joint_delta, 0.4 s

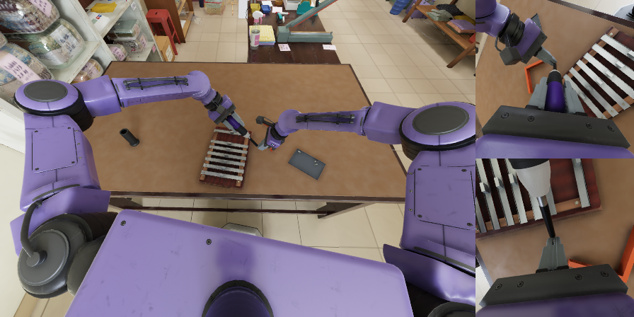R joints 105 16 44 85 -36 -39 143, 530 -20 57, 2 38 -93, 100 -5 0, 2. L joints 102 44 63 93 -29 -57 71, 536 94 170, -2 -63 -78, -51 68 -53, 31. Torso joints 744. Base. Camera 115 12 681, 47 9 -88, 19 -98 0

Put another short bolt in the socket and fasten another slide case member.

R500496501496502499501499 L501502500503500501500490 B500500500
